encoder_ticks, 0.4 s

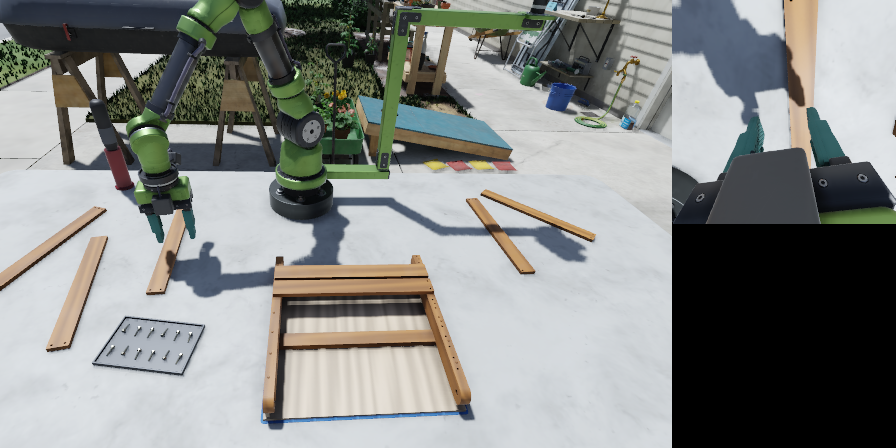R joints 53 19 1 124 -11 45 -75, 203 -264 53, 0 2 -100, 18 -98 -2, 53. Camera 838 10 551, -80 8 -60, 7 100 5
2655,2261,2056,3457,1918,2555,1193,53

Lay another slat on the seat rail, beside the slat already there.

2657,2307,1989,3456,1974,2494,1193,50
